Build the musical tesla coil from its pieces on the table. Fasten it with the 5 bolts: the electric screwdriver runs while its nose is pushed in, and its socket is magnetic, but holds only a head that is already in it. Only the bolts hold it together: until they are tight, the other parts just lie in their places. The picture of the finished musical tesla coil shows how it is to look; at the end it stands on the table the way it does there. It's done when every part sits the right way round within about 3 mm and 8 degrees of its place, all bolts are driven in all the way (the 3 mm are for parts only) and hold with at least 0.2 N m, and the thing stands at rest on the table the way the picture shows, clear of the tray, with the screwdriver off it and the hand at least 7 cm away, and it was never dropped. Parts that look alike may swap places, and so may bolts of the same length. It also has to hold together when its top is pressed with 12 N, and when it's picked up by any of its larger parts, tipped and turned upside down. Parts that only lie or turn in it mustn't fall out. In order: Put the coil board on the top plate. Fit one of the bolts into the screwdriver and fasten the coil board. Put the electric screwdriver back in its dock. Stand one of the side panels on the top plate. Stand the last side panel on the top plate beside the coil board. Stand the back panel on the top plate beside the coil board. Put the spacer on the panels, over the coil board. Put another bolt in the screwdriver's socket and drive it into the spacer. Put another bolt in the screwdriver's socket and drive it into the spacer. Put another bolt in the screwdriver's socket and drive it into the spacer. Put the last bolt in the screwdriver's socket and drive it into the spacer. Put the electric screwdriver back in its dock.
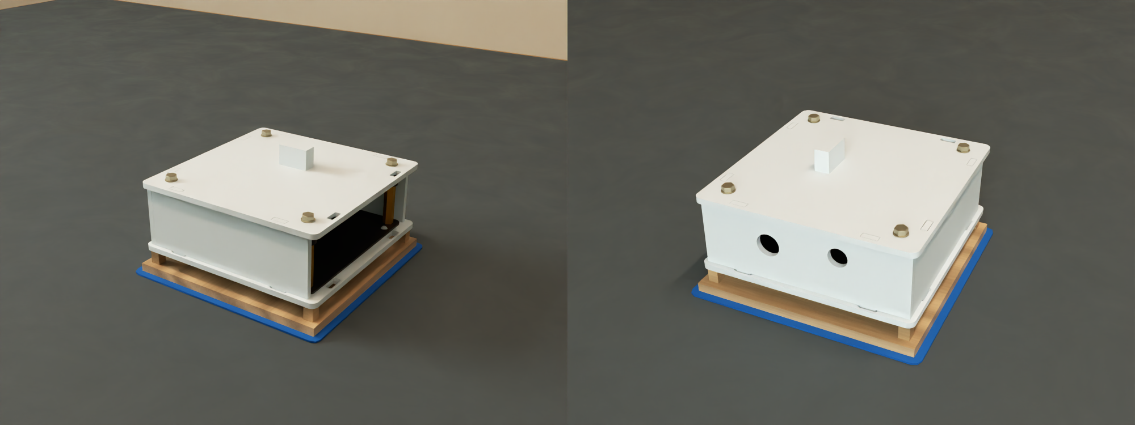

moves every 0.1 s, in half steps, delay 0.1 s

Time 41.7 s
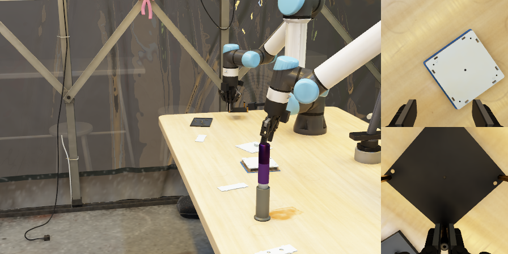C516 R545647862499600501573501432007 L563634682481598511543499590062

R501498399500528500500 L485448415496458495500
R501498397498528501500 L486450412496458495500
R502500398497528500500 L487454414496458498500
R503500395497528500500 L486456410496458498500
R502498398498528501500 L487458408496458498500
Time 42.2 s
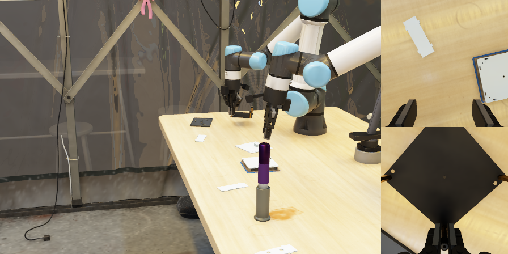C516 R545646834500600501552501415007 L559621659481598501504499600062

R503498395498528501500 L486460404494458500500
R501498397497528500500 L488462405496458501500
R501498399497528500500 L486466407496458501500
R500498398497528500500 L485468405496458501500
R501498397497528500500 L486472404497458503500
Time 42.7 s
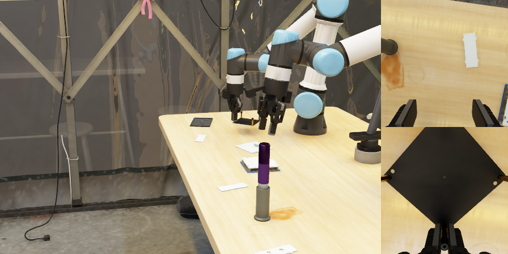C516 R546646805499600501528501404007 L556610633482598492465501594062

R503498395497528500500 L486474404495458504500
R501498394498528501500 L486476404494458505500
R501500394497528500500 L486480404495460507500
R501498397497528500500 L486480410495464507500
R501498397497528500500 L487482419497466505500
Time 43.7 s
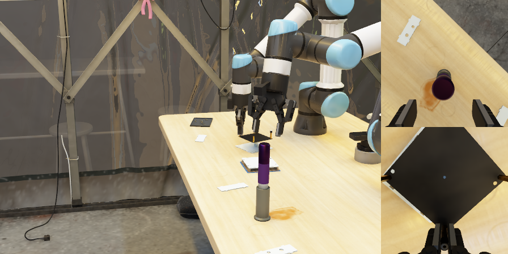C516 R547645748500600501474501403007 L550600593484596478419500558062

R501500397498528501500
R501500397497528500500
R501500397497528500500
R499504403497526500500
R500510413497524500500
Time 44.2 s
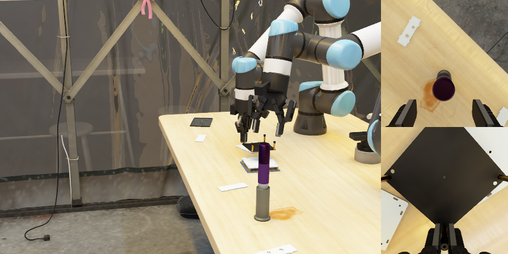C516 R548644720499600501450501414007 L550600593484596478418500558062

R499524446497514500500
R499536477497506500500
R498534494
R497524500498500501500
R498512501
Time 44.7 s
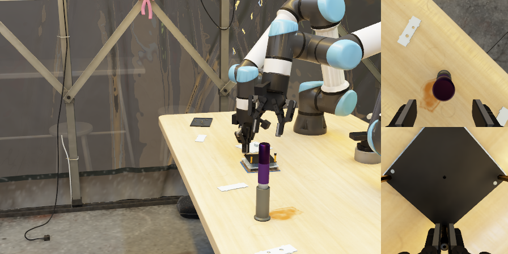C516 R548651707500600500440500420007 L550600593484596478418500558062

hold
hold
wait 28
R500502500
R502504499
R502506499
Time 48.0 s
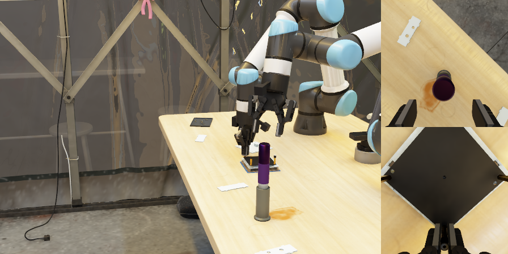C516 R548652707499600500440499420007 L550600593484596478418500558062

hold
R500502500
hold
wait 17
R500500500500500500515
hold
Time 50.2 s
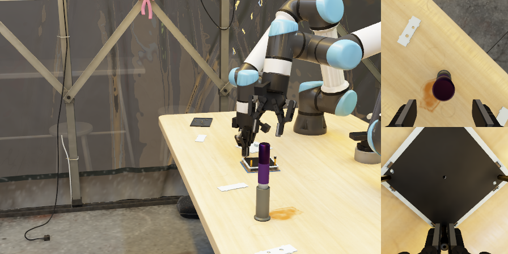C516 R548653707499600500440499420007 L550600593484596478418500558062

hold
hold
hold
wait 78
R500500500500500500497
R500490500500500500507
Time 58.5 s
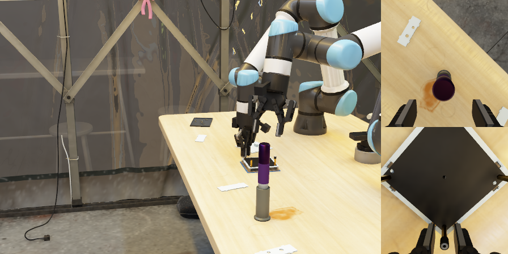C516 R548653707499600500440499420022 L550600593484596478418500558062

R500474500
R498454504
R498438513
R487442537500496500500
R477468572502492499500
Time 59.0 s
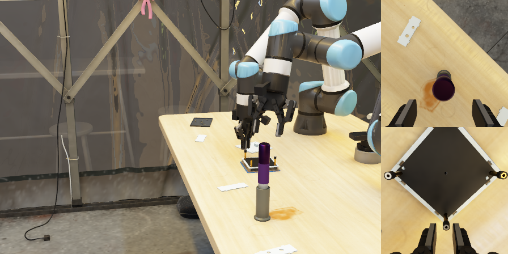C516 R548644709499600499440499420019 L550600593484596478418500558062

R472490597502490499500
R472496600500490500500
R471496601500490500500
R471496601503490500500
R471496601503490500500
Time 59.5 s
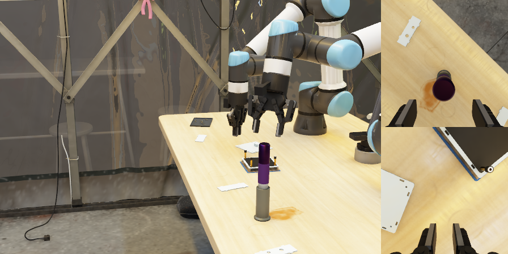C516 R541639732499600499447499415019 L550600593484596478418500558062

R471496601503490500500
R471496601502490499500
R469496603502490499500
R469498600503490500500
R469500603503490500496
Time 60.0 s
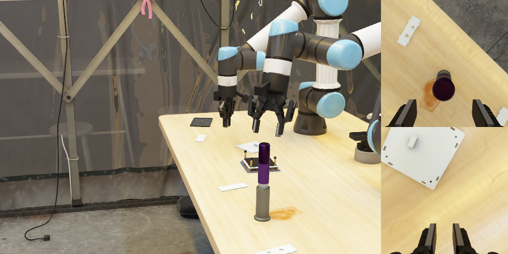C516 R533638760500600499455499411019 L550600593484596478418500558062

R469498603503490500500
R471496601503492500500
R469496600501492502500
R469498600501490502500
R469498600503490500500
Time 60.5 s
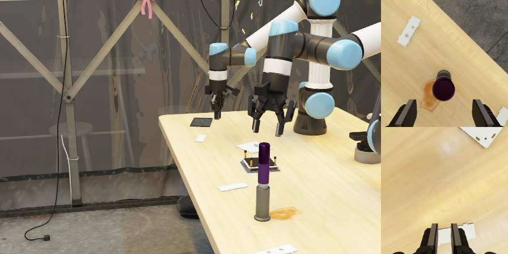C516 R525637788499600499463499407015 L550600593484596478418500558062

R469496603502490499500
R469496600502490499500
R469494600503490500500
R471496601503490500500
R469496603501490502500
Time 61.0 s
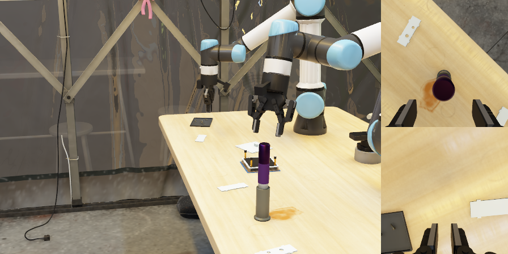C516 R517636815500600500473500404015 L550600593484596478418500558062

R469496600501490502500
R471496601503490500500
R473496594502492499500
R473496589500492500500
R477498572501492502500
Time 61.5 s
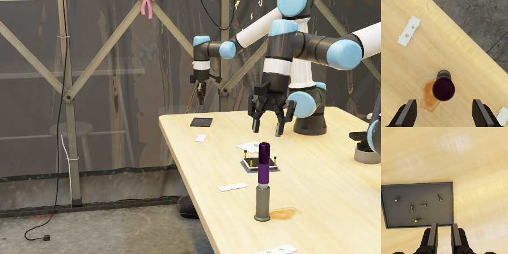C516 R509635843500600500482500402015 L550600593484596478418500558062

R483498548
R491498526
R498500510
hold
hold
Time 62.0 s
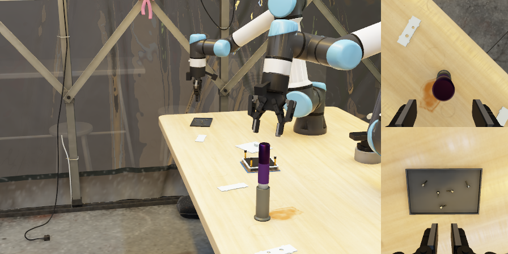C516 R505634855500600500485500401015 L550600593484596478418500558062

hold
R500500500500498500500
hold
hold
hold
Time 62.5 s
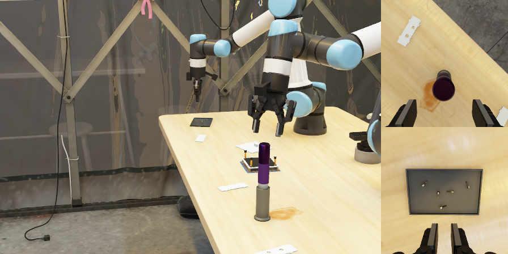C516 R505635855499600501486500401015 L550600593484596478418500558062

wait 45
R500500500500504500500
R500502497500516500500
R503506495500530500500
R506508492500548500500
R509510489500560500500
R511514488500568500500
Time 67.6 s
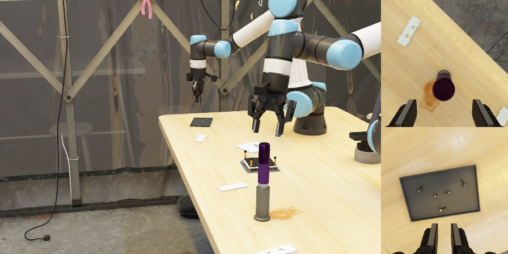C516 R506636854499600501464500407015 L550600593484596478418500558062

R511516491500572500500
R509514489500574500500
R511514488500574500494
R509512489500572500500
R508512491500572500500
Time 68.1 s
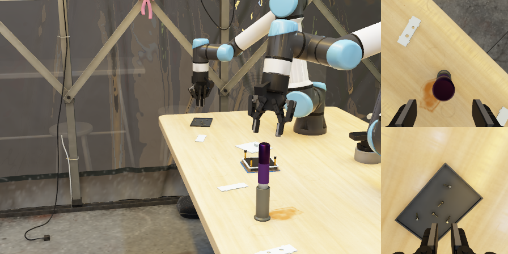C516 R509640851500600501413500450007 L550600593484596478418500558062

R511514488500574500500
R511514488500574500500
R509512489500572500500
R509512489500572500500
R509514489500574500500
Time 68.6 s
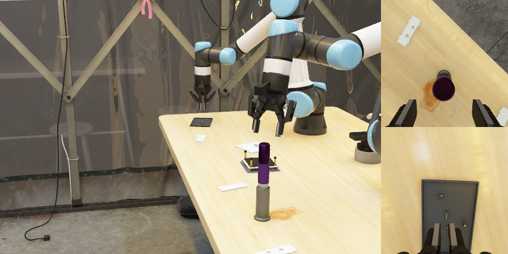C516 R511643848500600501401500517008 L550600593484596478418500558062

R509514489500572500500
R509514489500572500500
R509512489500572500500
R508512488500570500500
R507512489500564500500
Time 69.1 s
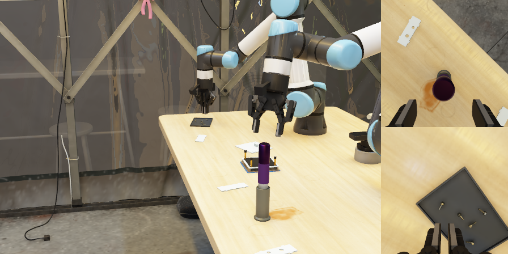C516 R514647845500600501435500576008 L550600593484596478418500558062

R506508492500546500500
R505504496500530500500
R502502499501516502500
hold
hold
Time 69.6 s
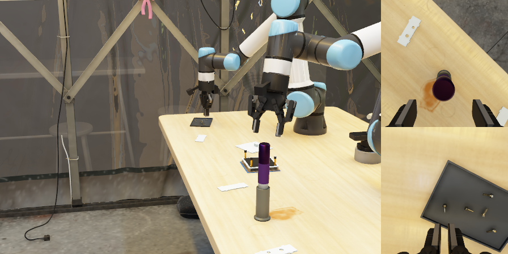C516 R515649843500600501469499595008 L550600593484596478418500558062

hold
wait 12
R500504500
R500508500500498500500
R500512500
R500512500
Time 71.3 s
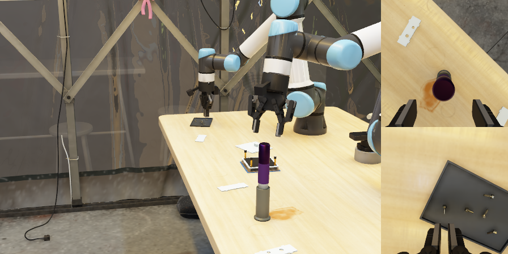C516 R515650843499600501469499595008 L550600593484596478418500558062

R498512501500498500500
R498512501
R498510501500498500500
R498510501500498500500
R498510501500498500500
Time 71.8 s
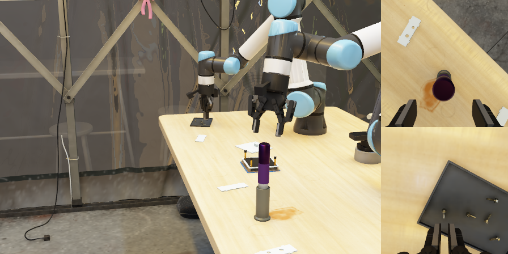C516 R515653843500600501467499594008 L550600593484596478418500558062

R500512500500498500500
R500512500
R500512500
R500510500500498500500
R500510500
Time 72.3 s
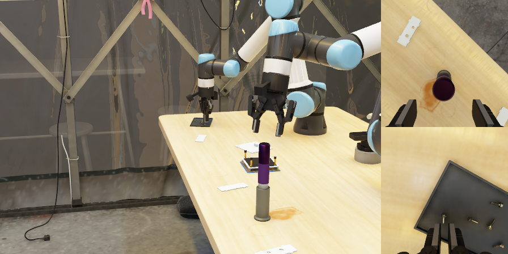C516 R515656843500600501466499594008 L550600593484596478418500558062

R500510500
R500512500
R500510500
R500506500
R500504500
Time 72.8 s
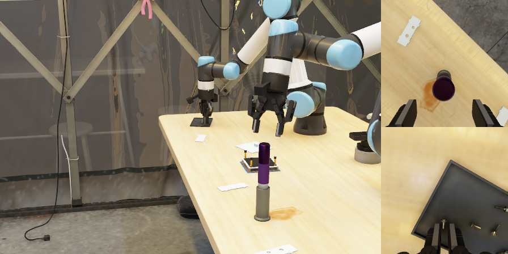C516 R515659843500600501465499594008 L550600593484596478418500558062

R500504500
R500504500
R500504500
R500500500
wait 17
R499500498
hold
R499500498
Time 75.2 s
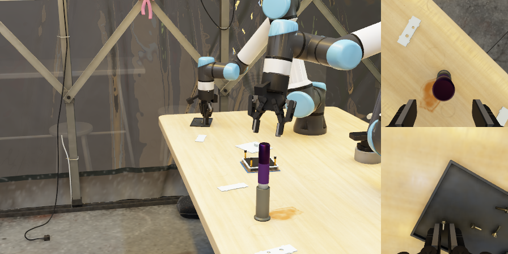C516 R515660843500600501465499594008 L550600593484596478418500558062

R499500498500500500492
hold
hold
hold
hold
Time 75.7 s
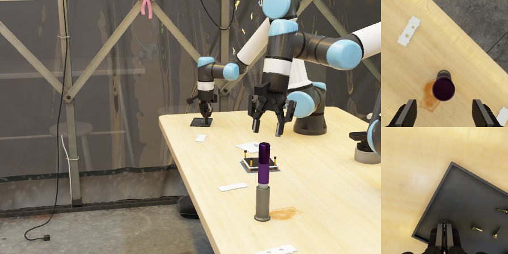C516 R514660843500600501465499594001 L550600593484596478418500558062

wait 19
L499506498
L497518497500500500494
L496532493
L495542488
L494546487
L491546487
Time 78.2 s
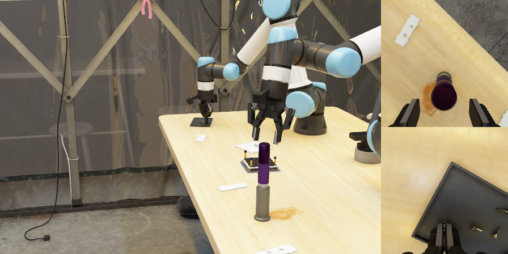C516 R514660843500600501465499594001 L549606591484596478418500558056

L492542491
L495530494
L499518496
hold
L499500498
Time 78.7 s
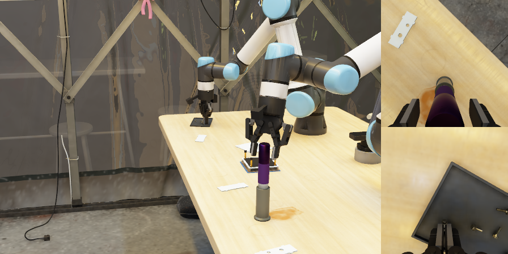C516 R514660843500600501465499594001 L547616589484596478418500558057

L499498498500500500460
L500500500500500500460
L500500500500500500460
L501500502500500500468
hold
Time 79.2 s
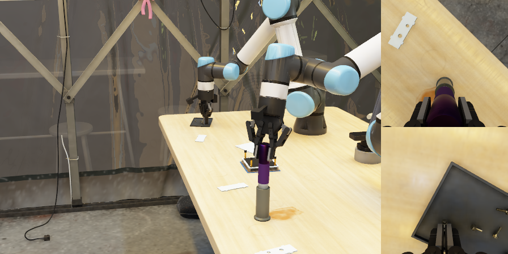C516 R514660843500600501465499594001 L547616589484596478418500558032

hold
hold
L500500500
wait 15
R500498500
R500486500 L500488500
R500470497499498498500 L500470500
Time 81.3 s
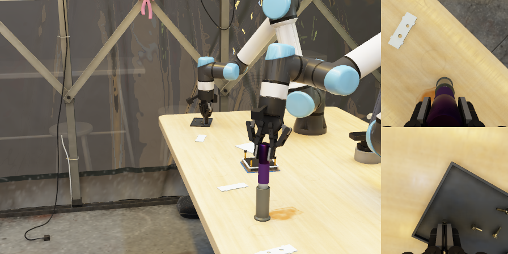C516 R515659843500600501465499594001 L547615589484596478418500558032

R502456477495488494500 L497446500
R502452451488474486500 L498430501
R505466422482460482500 L500424500
R506488405475450477500 L500424500
R505498395469444476500 L498426504
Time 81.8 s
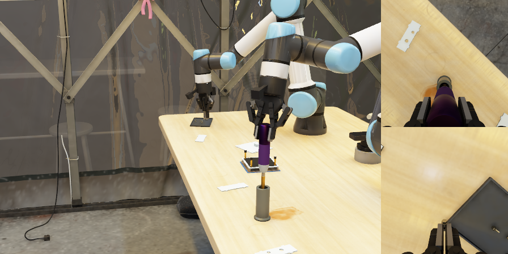C516 R515649830511599492445512583001 L547599589484596478418500558032

R505500395465446477500 L498430513
R506500393462446480500 L492454543
R507500391460448481500 L487482577
R509500390457450484500 L485498597
R507500391453452485500 L485502600
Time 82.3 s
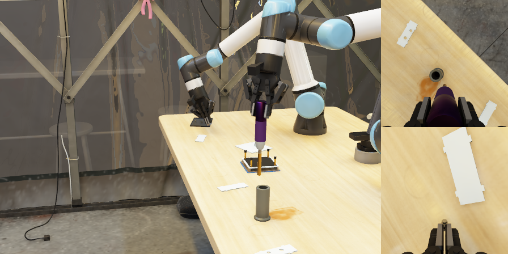C516 R517649801537589475419545537001 L545588601484596477418500558032

R506500393450454488500 L484502601
R507498394447456490500 L484502601
R505498395445458491500 L485500597
R505500395443462491500 L485500597
R506500393441464492500 L484500598
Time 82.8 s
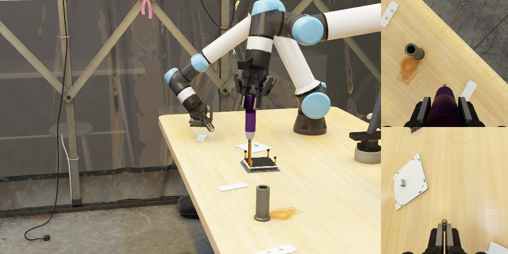C516 R518649772560569459420555476001 L541588628484596477418500558032

R507500391441468495500 L484500598
R507500391436470496500 L484500601
R505500395436474496500 L485500597
R505500395435480498500 L485500597
R507502394435482498500 L485500600
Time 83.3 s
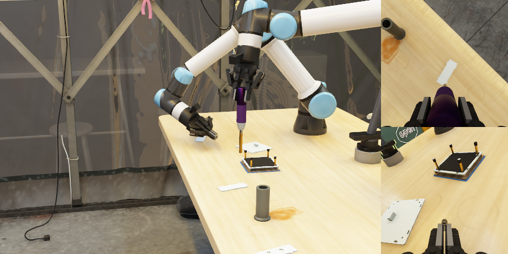C516 R520648743575540448436529429001 L537588655484596477418500558032

R515502406445488500500 L487502598
R528502421457492499500 L485502600
R530502446476498500500 L485500600
R527504467490500498500 L485500600
R515502484 L485500602
